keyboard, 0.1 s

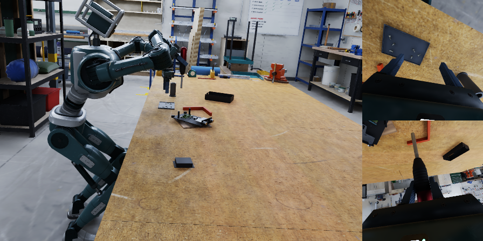R 30 226 1766, 74 62 26, -33 0 94, 34. L -67 423 1976, 0 100 0, -17 0 99, 92. Base. Camera 511, 2 30 95, 100 -6 0

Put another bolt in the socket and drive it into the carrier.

R> x34 B 0 1 -2.0
